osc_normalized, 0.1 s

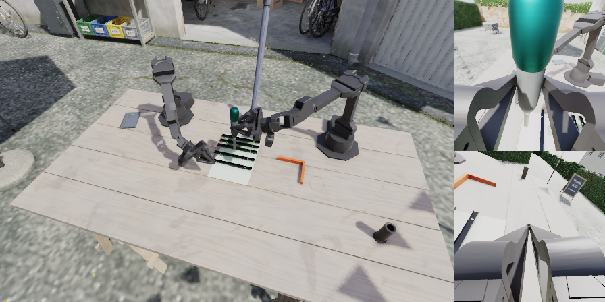R 459 -80 900, 25 90 -37, 90 -8 42, 2. L 413 5 1091, 12 -96 -26, -99 -13 0, 29. Camera 1066 196 1683, -64 -22 -73, -29 96 -3

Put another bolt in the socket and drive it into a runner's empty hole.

[-0.072, 0.112, 0.020, 0.070, 0.159, -0.026, 1.00, 0.000, 0.000, 0.000, 0.000, 0.000, 0.000, 0.43]
